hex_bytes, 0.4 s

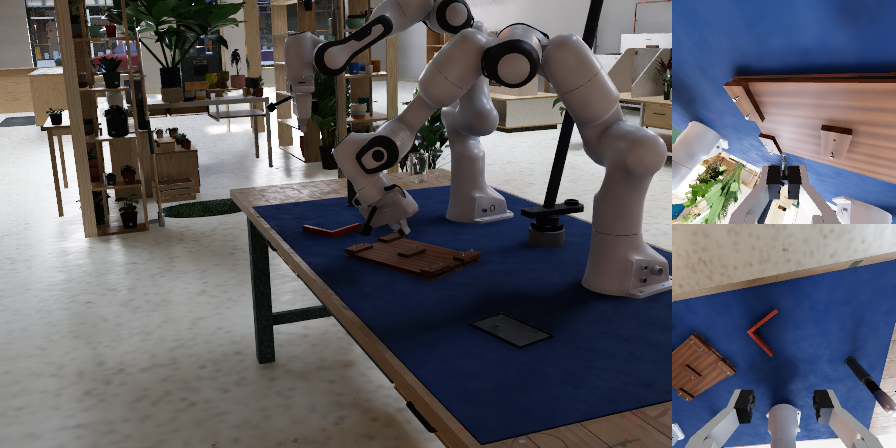R -115 280 2209, 0 100 0, -15 0 99, 50. L 158 505 1786, 54 84 -7, -46 36 81, 6. Camera 610, -1 26 97, 100 3 0

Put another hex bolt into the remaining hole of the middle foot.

8007FF8008008008005F86DEA1C8D65F2673B96FFF
